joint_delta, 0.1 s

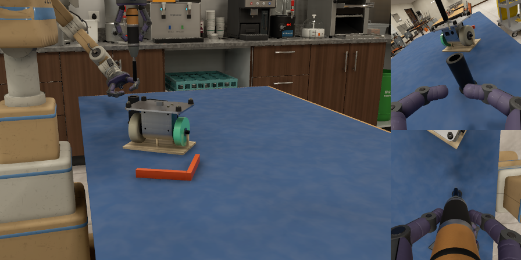R joints 123 11 -109 107 -67 26 13, 352 -112 1058, 1 2 -100, -99 12 0, 29, tips 0 -23 146, 0 23 146. L joints 39 39 -88 88 -3 23 108, 344 38 854, 17 -95 -26, -94 -8 -34, 18, tips 0 17 129, 0 -17 130. Torso joints 547. Base. Camera 157 -1473 1139, 27 92 -27, 96 -28 0

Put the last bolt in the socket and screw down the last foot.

R518567489537485507462485t500523491i500466483 L583559456595436391392505t500502500i500497500
